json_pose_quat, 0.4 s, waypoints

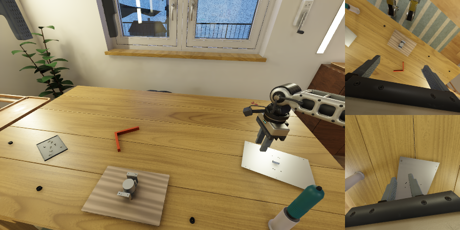R 463 -409 141, -1 1 -100, 97 -24 -1, 30. L 393 93 533, 0 -1 -100, -1 100 -1, 110. Base. Head -9 35. Camera 127 -14 554, 81 -13 -57, -16 -99 0
{"right": {"position": [0.463, -0.409, 0.141], "rotation": [0.007, -0.787, -0.617, 0.002], "gripper": 0.030}, "left": {"position": [0.393, 0.093, 0.533], "rotation": [0.001, 0.003, -1.000, 0.003], "gripper": 0.110}, "base": [0.000, 0.000, 0.000], "head": [-0.162, 0.612]}

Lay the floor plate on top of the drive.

{"right": {"position": [0.463, -0.525, 0.122], "rotation": [0.003, -0.889, -0.458, 0.004]}, "left": {"rotation": [0.001, 0.004, -1.000, 0.003]}}
